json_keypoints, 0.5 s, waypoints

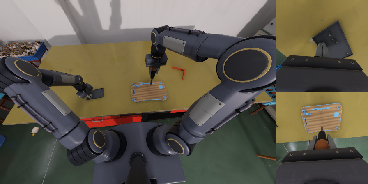R 440 -140 278, 1 0 -100, 0 -100 0, 34. L 442 367 20, 0 0 -100, 84 -54 0, 2. Base. Camera 40 -5 719, 51 -5 -86, -9 -100 0
{"right": {"points": [439.7, -140.0, 397.7, 440.4, -112.6, 277.7, 440.4, -167.0, 277.6]}, "left": {"points": [442.2, 366.6, 140.3, 451.1, 360.8, 20.3, 432.5, 372.5, 20.4]}, "base": [0.0, 0.0, 0.000]}

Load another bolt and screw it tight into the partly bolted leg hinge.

{"right": {"points": [439.9, -140.2, 398.5, 440.5, -117.8, 278.6, 440.5, -161.9, 278.5]}, "left": {"points": [452.7, 382.8, 139.6, 464.4, 375.1, 19.6, 439.9, 390.6, 19.7]}, "base": [0.0, 0.1, 0.000]}
